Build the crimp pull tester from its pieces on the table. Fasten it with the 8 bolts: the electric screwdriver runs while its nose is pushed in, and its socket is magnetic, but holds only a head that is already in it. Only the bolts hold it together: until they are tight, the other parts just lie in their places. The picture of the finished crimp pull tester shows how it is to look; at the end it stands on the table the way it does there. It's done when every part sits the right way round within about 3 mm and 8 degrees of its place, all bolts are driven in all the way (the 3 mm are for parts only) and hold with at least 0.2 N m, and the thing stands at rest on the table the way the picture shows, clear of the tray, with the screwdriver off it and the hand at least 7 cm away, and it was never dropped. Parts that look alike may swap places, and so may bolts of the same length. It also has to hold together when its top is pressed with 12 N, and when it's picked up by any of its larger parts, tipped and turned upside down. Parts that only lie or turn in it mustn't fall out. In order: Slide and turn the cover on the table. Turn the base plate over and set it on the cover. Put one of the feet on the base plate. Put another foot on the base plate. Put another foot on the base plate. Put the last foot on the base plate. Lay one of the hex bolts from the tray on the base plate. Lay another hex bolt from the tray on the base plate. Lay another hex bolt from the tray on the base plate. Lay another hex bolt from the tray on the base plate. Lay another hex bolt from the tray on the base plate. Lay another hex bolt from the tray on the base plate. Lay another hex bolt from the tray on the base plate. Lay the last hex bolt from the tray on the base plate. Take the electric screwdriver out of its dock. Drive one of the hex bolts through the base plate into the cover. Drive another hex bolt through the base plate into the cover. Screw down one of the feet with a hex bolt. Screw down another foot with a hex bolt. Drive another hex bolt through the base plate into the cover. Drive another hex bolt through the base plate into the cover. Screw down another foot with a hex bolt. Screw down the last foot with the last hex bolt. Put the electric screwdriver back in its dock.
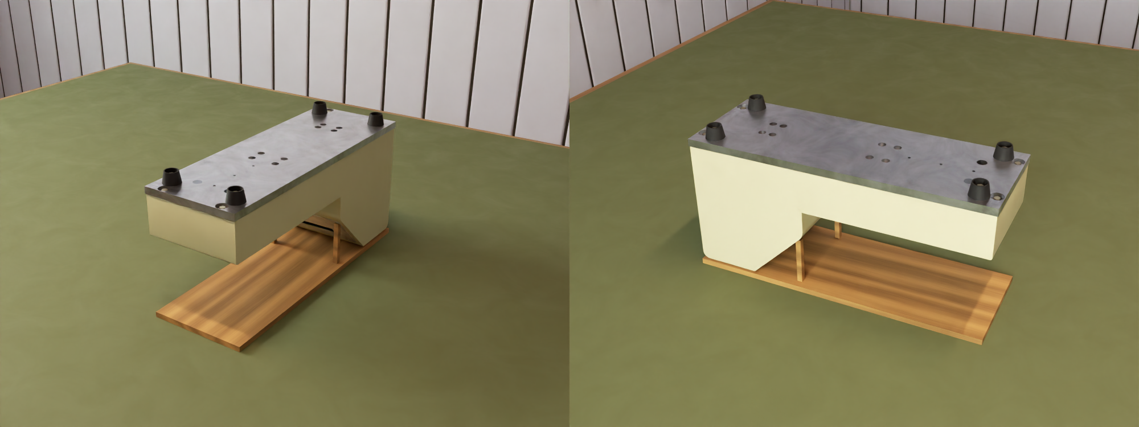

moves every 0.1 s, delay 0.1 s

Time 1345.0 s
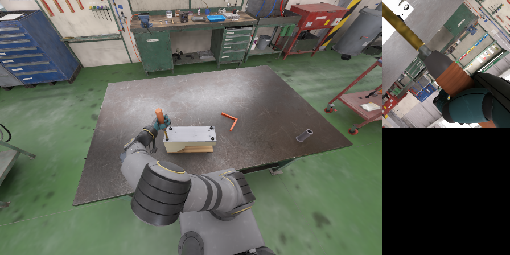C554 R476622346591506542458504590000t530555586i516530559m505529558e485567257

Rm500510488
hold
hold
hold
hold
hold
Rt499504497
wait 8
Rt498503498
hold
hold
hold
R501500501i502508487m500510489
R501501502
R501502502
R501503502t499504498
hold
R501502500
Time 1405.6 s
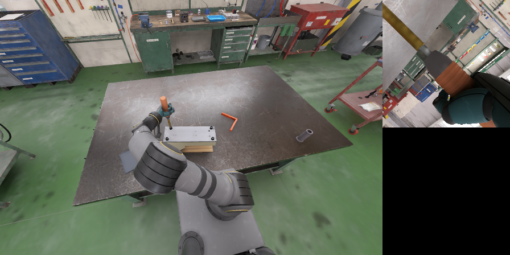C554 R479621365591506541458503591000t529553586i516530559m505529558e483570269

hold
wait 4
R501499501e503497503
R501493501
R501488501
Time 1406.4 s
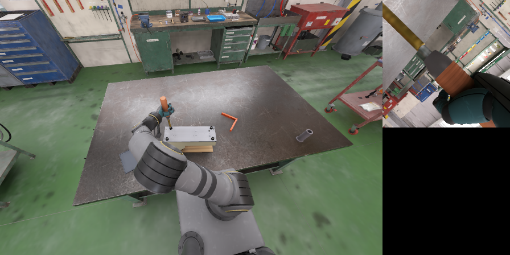C554 R479620365591506541458504591000t529553586i516530559m505529558e483569270

R501487501
Rt499502500
hold
Rt499503499
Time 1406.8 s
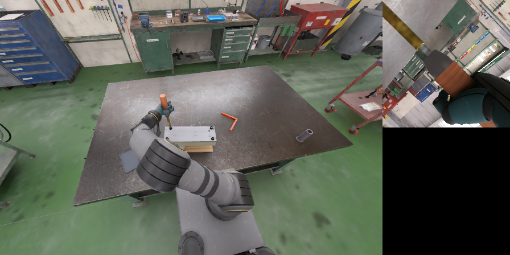C554 R479617365591506541458504591000t529553586i516530559m505529558e485568270

hold
hold
Rt499504498
hold
hold
Rt498504497
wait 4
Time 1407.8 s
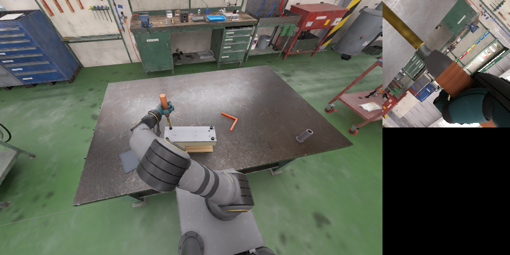C554 R479617365591506541458504591000t529554586i516530559m505529558e485568270

Rt498504498
hold
R502499505497499501500
R502498512492499502500
R504499520486500503500t499505497i502508488
R505500525483500504500
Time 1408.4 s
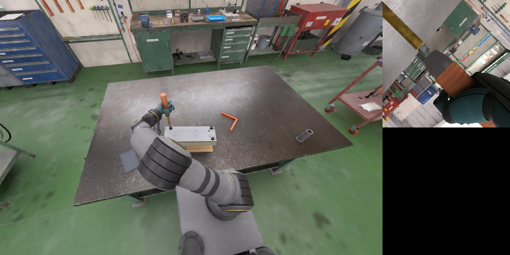C554 R479617367591508542458508590000t529554586i516530559m505529558e485567271

R505505522484500503500
R503510516489500503500
R502511508t499503498
Rt499501499
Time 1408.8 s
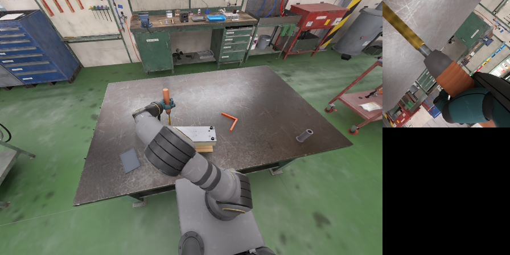C554 R480620374590518539458521588000t529555586i517530559m505529558e487567277

hold
hold
Rt499501499
hold
hold
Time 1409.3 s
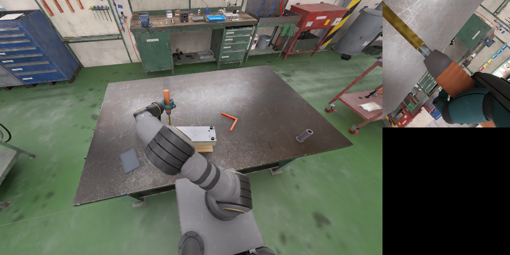C554 R480621374590518539458522588000t530553586i517530559m505529558e487567277

hold
Ri501508487
hold
hold
Rt499502500
hold
hold
Rt499503499
hold
Rt498504498
hold
Rt498504497
hold
Rt498505497
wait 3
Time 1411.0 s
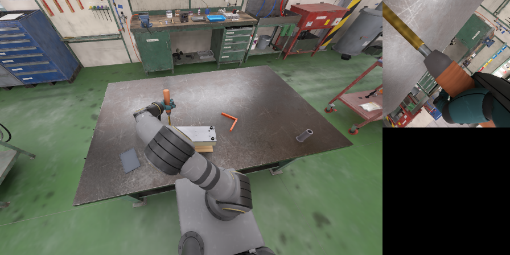C554 R480621374590518539458522588000t529554586i516530559m505529558e487567277

Rt498505497
Rm500510489
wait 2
Rt498505496
R501500500
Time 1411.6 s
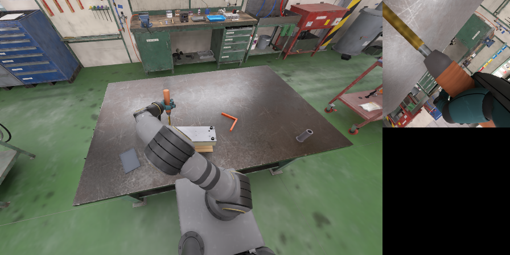C554 R480621374590518539458522588000t529555586i516530559m505529558e487567277

hold
R501501499
R501502500
R501502500
R502502500
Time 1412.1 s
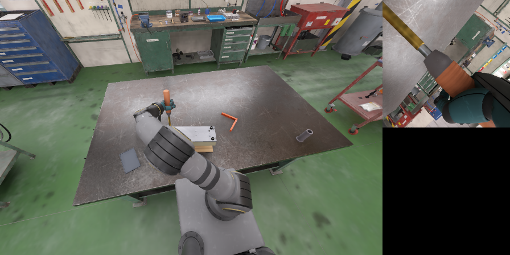C554 R480622374590518539458522588000t529555585i516530559m505529558e487567277

R502501500
R502502500t498504498
hold
R501502500
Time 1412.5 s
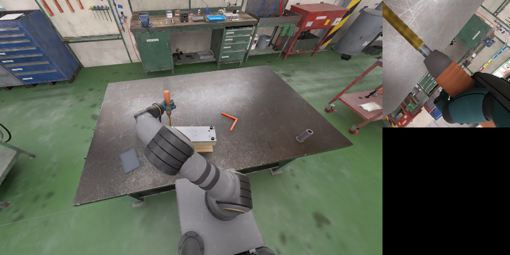C554 R480623374590518539458522588000t529555585i516530559m505529558e486567277

R501502500
R501499500i502508488
hold
hold
Rt499502499
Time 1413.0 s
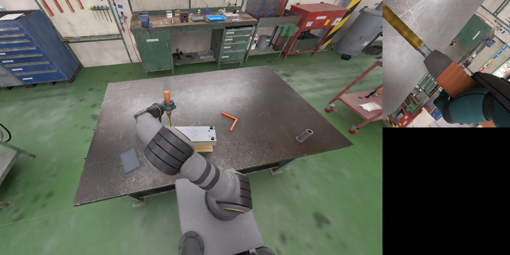C554 R480623374590518539458522588000t529555585i517530559m505529558e487567277

Rt500501500
hold
Rt500501499
hold
R501500501
R501500502t499502499
hold
R502500502t498502499
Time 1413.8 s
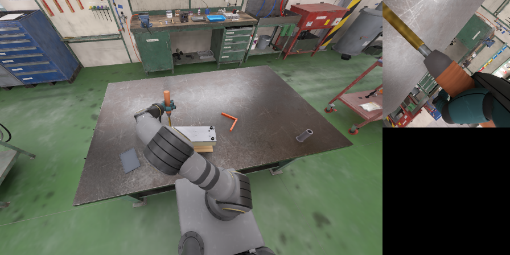C554 R480623374590518539458522588000t530553586i517530559m505529558e486567277

R502499502t498503499
R502499503
hold
R501499502t499502499
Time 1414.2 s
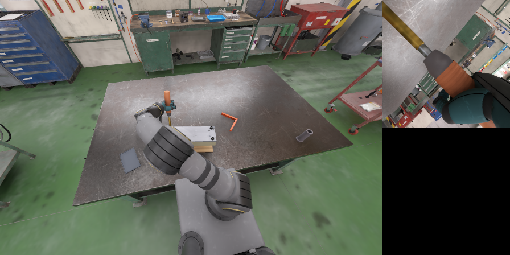C554 R481623374590518539458522588000t530553586i517530559m505530558e486567278

R501500502
R501500502
R501500502t499503498m501510489
R501500502
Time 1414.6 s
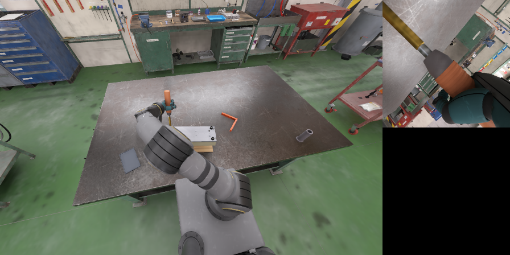C554 R481623375590518539458522588000t530553587i517530559m505530559e486568278

R501499502
R501499502m500510489
R501499503t498504498i501508487
R501500503500500500500
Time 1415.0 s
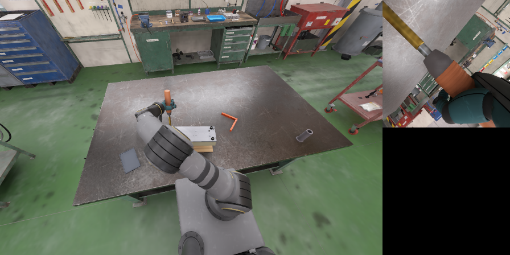C554 R481623375590518539458522588000t530553586i517530559m505530559e486568278

hold
R502499502t498504497
R502499502
R501498499502500500500
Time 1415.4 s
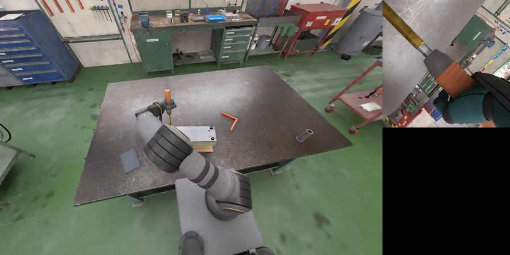C554 R481623376590518539458522588000t529554586i517530559m505530559e486568279

R500498493505500500500t498504497m500510488
R499497488508500499500
R499497484510500499500
R499498484510500499500t499504498
